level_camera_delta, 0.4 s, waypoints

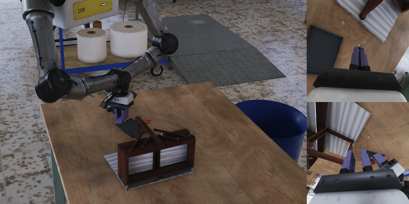R -111 985 1753, 6 100 0, -89 5 45, 20. L -125 1086 1884, 26 81 -53, -65 -26 -71, 2. Base. Camera 1174, 1 46 89, 100 -2 0

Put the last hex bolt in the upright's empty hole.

R486504494499448504500 L493480455469536463502 B500500500
